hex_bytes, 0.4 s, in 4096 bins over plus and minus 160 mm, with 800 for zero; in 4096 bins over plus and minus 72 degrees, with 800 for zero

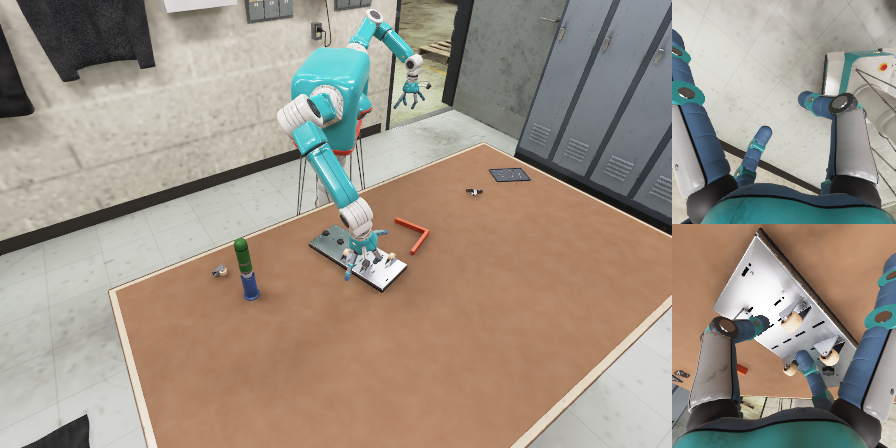R 94 813 809, 20 95 23, -75 0 66, 42, tips 0 -28 123, 96 0 108, 0 28 123, -96 0 109. L 384 803 1921, 2 100 -1, 49 -1 -87, 42, tips 0 28 124, 96 0 108, 0 -28 123, -92 0 112. Base. Camera 895, 0 65 76, 100 0 0

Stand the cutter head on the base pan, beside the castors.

7BC7FB726800800800AA8800800800800800800800800800800800800800800800800800800AA7800800800800800800800800800800800800800800800
